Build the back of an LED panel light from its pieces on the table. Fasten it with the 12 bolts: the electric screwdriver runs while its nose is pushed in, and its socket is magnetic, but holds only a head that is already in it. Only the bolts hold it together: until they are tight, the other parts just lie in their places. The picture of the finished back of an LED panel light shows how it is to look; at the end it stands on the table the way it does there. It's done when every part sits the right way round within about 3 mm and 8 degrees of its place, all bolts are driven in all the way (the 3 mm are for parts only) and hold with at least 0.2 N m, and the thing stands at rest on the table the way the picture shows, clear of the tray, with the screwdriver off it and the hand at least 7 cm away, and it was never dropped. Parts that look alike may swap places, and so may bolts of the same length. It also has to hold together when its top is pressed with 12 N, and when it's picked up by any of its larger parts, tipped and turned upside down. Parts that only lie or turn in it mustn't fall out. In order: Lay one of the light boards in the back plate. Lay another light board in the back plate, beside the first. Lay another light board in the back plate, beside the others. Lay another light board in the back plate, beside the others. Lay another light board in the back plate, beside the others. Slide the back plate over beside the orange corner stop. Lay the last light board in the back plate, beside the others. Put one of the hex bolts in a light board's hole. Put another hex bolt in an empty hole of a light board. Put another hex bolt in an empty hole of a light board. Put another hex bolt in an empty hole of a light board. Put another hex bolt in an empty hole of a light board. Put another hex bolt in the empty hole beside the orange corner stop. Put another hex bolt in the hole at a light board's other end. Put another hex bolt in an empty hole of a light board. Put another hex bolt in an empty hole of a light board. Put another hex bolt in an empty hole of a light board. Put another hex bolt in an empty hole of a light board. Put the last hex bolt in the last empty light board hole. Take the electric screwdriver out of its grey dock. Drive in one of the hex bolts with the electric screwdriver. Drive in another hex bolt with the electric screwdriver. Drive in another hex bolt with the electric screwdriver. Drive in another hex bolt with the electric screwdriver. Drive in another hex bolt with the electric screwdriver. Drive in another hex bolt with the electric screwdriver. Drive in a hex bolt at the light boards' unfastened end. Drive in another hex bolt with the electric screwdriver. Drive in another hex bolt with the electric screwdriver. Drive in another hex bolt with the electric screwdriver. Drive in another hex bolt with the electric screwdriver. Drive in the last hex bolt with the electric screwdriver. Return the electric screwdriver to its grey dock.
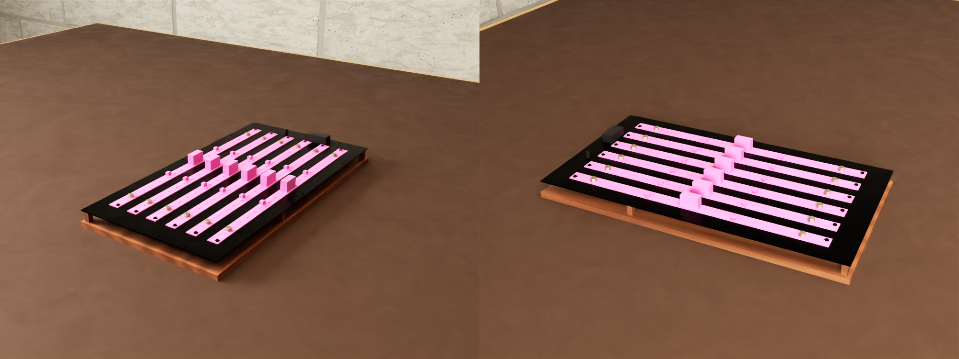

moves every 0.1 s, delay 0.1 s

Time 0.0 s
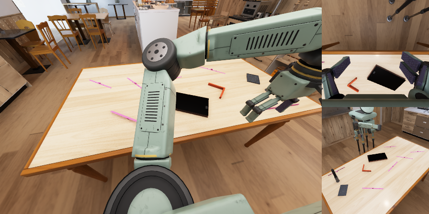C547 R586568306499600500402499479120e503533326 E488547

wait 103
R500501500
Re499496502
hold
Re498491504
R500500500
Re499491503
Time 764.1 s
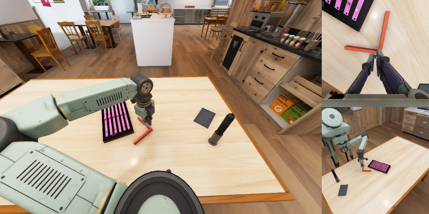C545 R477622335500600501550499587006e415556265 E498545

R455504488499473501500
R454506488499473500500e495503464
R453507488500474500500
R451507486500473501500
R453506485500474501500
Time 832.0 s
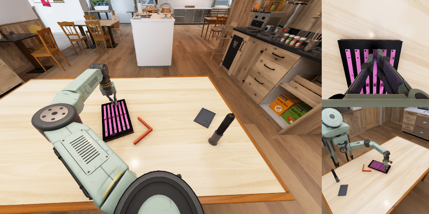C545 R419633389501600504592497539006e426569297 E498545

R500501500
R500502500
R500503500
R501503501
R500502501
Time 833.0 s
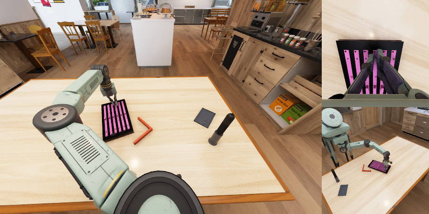C545 R419634389501600504592497539006e426570297 E498545

hold
hold
hold
hold
hold
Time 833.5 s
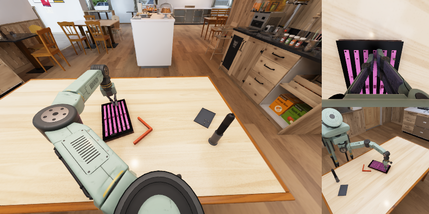C545 R419634389501600504592497539006e426570297 E498545

R501500500500500500505
hold
hold
R500500500500500500497
hold
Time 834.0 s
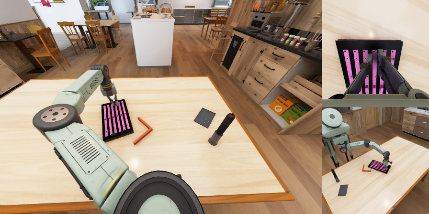C545 R419634389501600504592497539012e426570297 E498545

hold
R499500500500500500503
hold
hold
hold
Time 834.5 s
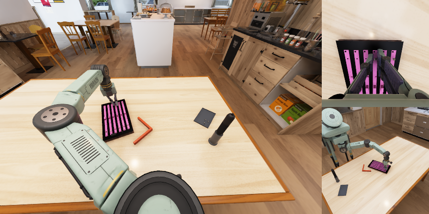C545 R419634389501600504592497539011e426570297 E498545

hold
hold
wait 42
R500499500
R501496500
R505492499
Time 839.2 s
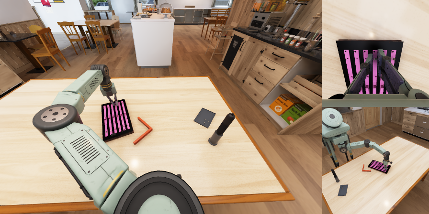C545 R419633389501600504592497539011e426569297 E498545

R513489496499502500500
R523488494499504499500
R534488493498505499500
R541489491497506499500
R545491489497507499500
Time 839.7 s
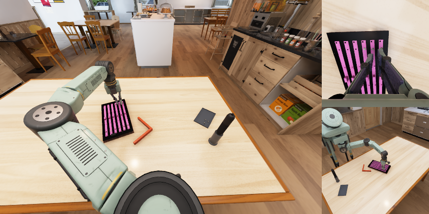C545 R433627386502600501595497533011e426565295 E498545

R544493488497507499500
R545493488497507499500
R545494488497506499500
R547493487497506499500
R545494486497507499500
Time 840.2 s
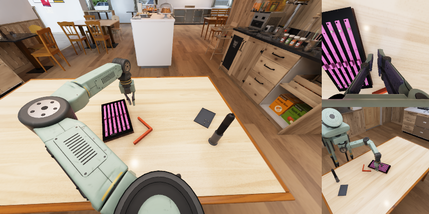C545 R457623379503600497598498521011e427560296 E498545

R545496486496507499500
R544497487496507499500
R546497488497507499500
R546497488497506500500
R546497489497506500500
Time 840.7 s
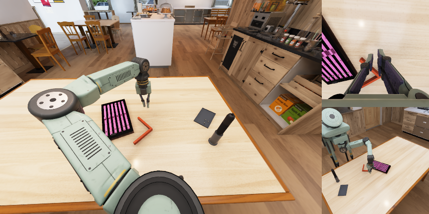C545 R482622372502600491600499508011e433557302 E498545

R546498489497507500500
R546500490497507499500
R547502490497507500500
R546503489497507500500
R546504487497507500500
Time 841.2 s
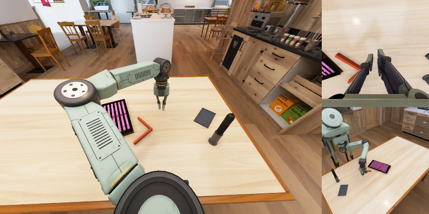C545 R507622366500599485600499495011e443557312 E498545

R545505487497506500500
R545506488497506500500
R545506489497507500500
R545506490497507500500
R544507490497507500500
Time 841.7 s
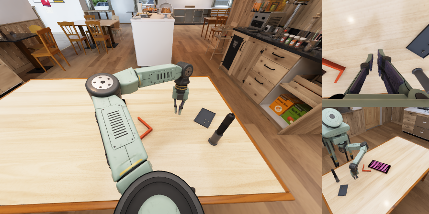C545 R531625360497598480598499483011e458558323 E498545

R545508489498507500500
R545509488498506501500
R544510486498506501500
R543512487498506500500
R542513488498507500500
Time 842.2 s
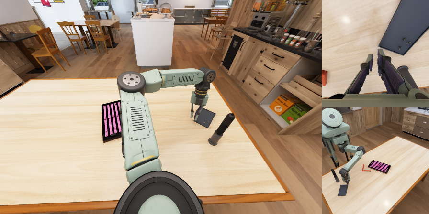C545 R553629354493597476596500472011e474561330 E498545

R541511489498506501500
R537508490498505501500
R527505494499504500500
R516503497
R506501499500501499500
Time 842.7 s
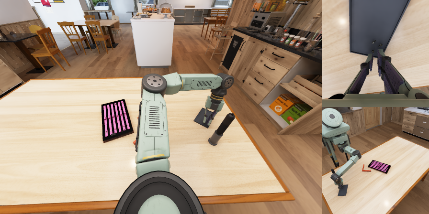C545 R572634349489596473593500463011e494566335 E498545

hold
R500500500500500500500
hold
hold
hold
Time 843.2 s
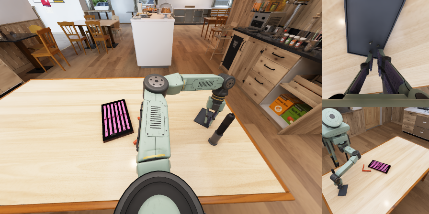C545 R572634349489596473593500462011e495566335 E498545

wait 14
R500501501
R499502501
R499503501
R500503501
hold
R501501500
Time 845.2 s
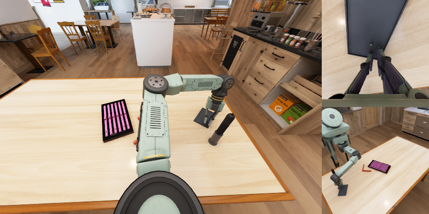C545 R572635349489596473593500462011e495567335 E498545

R500501499
R500501500
R501500502
R502500504
R502500506
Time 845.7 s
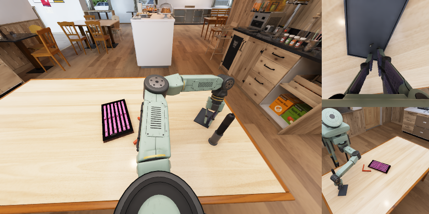C545 R573636350489596473593500462011e495567335 E498545

R502500507
R502500507
R503500506
R503500506
R503500505
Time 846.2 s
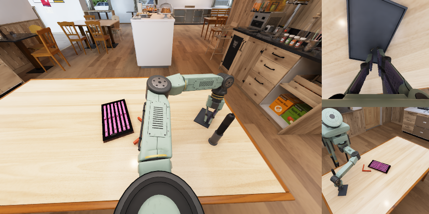C545 R574636353489596473593500462011e498568335 E498545

R503500505
R502499504
R501497501
R500494499
R499493499
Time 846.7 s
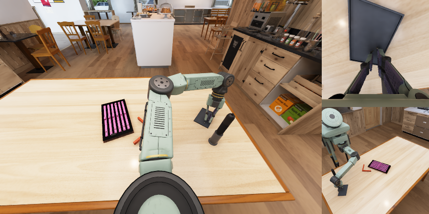C545 R575634355489596473593500462011e499567335 E498545

R499495499
R499498500
R500499500
hold
hold
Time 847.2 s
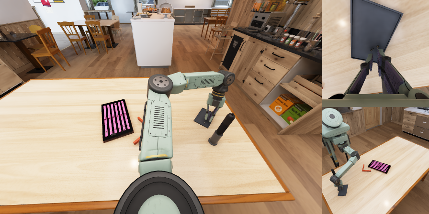C545 R575633354489596473593500462011e499566335 E498545

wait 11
R499500500501502500507
R499500500502507499500
R498500500503515498500
R498500501505523497500
R497501502506530495500
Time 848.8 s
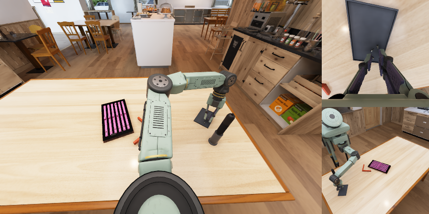C545 R574633355487597481583500444018e498565335 E498545

R496501502506533494500
R495501502506534494500
R496502501505535493500
R496502502503534492500
R496503503502531492500
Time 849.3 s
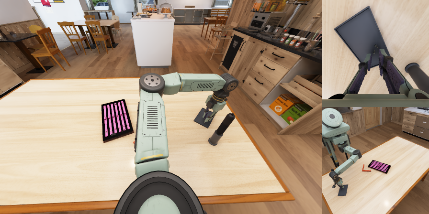C545 R572634355491600496538500408018e491565335 E498545

R497502503502526493500
R499502502501518495500
R499501501500511497500
hold
R500500500500501500500
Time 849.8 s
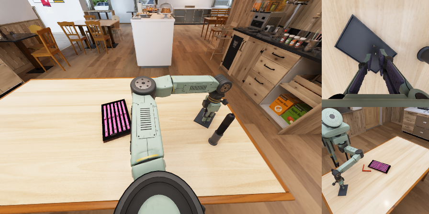C545 R570635357500600500503500400018e483568334 E498545

hold
hold
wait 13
R500500500500500500492
R500502500500501500500
R500504499500502500500
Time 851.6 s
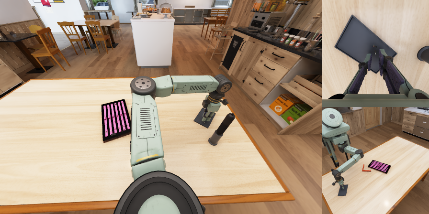C545 R571635357500600500502500400014e484568334 E498545

R499505499500502500500
R499504499
R500503500
R500503500
R500503500
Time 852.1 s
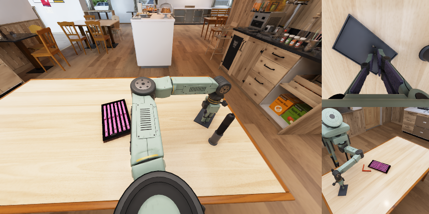C545 R570637356500600500500500400010e483569334 E498545

R500503500
hold
hold
R500500500500500500496
hold
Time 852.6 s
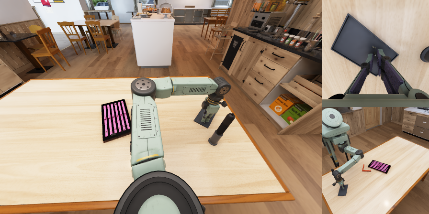C545 R570638356500600500500500400010e483569334 E498545

hold
hold
hold
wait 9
R500498500
R500496500
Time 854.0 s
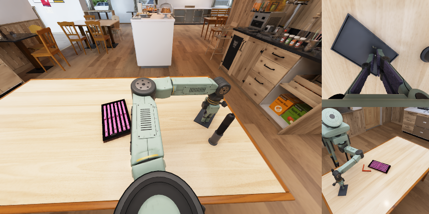C545 R570638356500600500500500400006e483569334 E498545

R496493499
R490490497
R479488495500499500500
R468487493e468495491
R460487492500498500500
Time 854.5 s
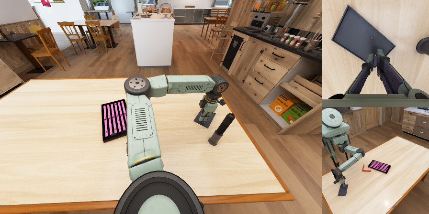C545 R562632354500600500501500400006e475566332 E498545

R456488491499498500500
R456489490499498500500
R455488488499498500500
R454489487500497501500
R453491487
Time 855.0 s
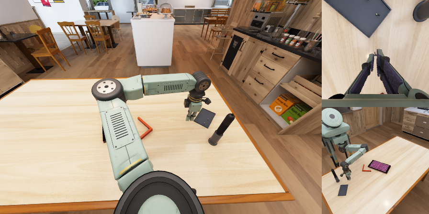C545 R538626348501600500506500400006e452563320 E498545

R452493487499498501500
R453494487499498500500
R455495487499498500500
R456495488499498501500
R455495488499497501500
